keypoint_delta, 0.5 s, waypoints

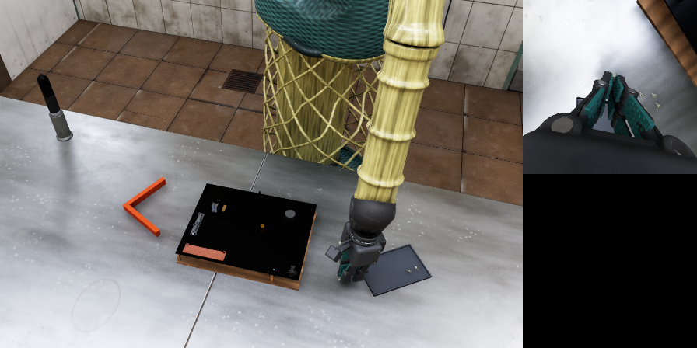R 199 971 609, -5 100 0, -22 -1 98, 6. Base. Camera 1762, 0 73 69, 100 0 0

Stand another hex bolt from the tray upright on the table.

R500508500499500504501500496 B500500499
